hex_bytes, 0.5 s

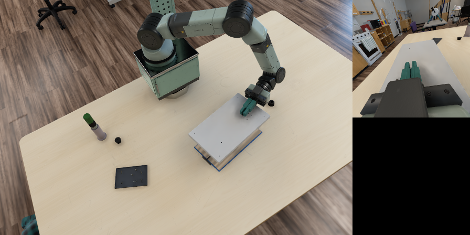R 166 923 616, -66 17 -73, -74 3 68, 6. Camera 1084, -11 83 55, 99 13 0

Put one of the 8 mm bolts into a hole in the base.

7B580C7FC800800800FEE
